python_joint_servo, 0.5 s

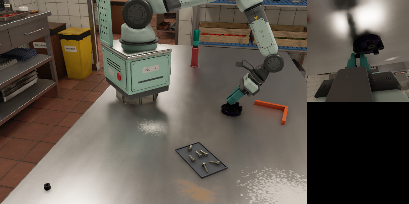R joints 34 69 -18 86 18 67 -13, 276 -314 798, -43 44 -79, -72 -70 0, 15. Camera -540 -1012 1318, 47 76 -46, 85 -53 0
arm.servo_j([0.594, 1.207, -0.309, 1.492, 0.306, 1.167, -0.228])
arm.gripper.move(0.015)

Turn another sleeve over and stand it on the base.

arm.servo_j([0.596, 1.214, -0.307, 1.487, 0.306, 1.164, -0.228])
arm.gripper.move(0.000)
